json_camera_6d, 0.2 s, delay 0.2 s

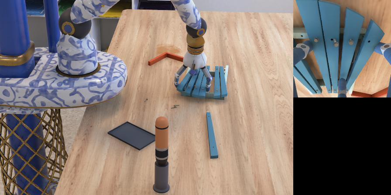R 184 -63 1900, 3 75 67, -76 -42 50, 109, tips 0 -64 146, 55 38 145, -50 29 146. Base. Camera 903, 0 -88 -48
{"arm": {"position": [0.184, -0.063, 1.900], "rotation": [-0.649, 0.521, -0.555, -0.760, -0.416, 0.499], "gripper": 0.109, "thumb": [0.000, -0.064, 0.146], "index": [0.055, 0.038, 0.145], "middle": [-0.050, 0.029, 0.146]}, "base": [0.000, 0.000, 0.000]}

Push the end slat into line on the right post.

{"arm": {"position": [0.183, -0.063, 1.899], "rotation": [-0.651, 0.517, -0.556, -0.759, -0.418, 0.499], "gripper": 0.094, "thumb": [0.000, -0.037, 0.144], "index": [0.030, 0.005, 0.142], "middle": [-0.050, 0.029, 0.146]}, "base": [0.000, 0.000, 0.000]}
